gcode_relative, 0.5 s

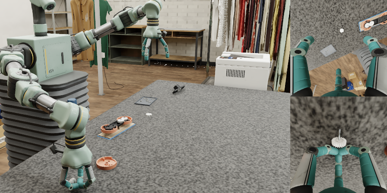R 598 -516 11, 1 0 -100, 52 85 1, 0, tips 0 -9 132, 7 4 133, -6 3 132. L 551 207 320, 0 0 -100, 0 -100 0, 137, tips 0 77 147, 66 -38 147, -66 -38 147. Base. Camera 1103 -1154 555, -38 88 -30, 92 40 0

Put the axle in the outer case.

T1 G91 G1 X-1.8 Y3.9 Z44.7 A0.3 B0.1 C2.8 S0.0
T2 G91 G1 X-8.8 Y-53.0 Z-30.8 A-12.2 B5.8 C3.6 S101.1
T2 M100 (thumb) 0.0 -9.0 0.4
T2 M100 (index) -14.1 8.2 0.4
T2 M100 (middle) 14.6 7.9 0.4
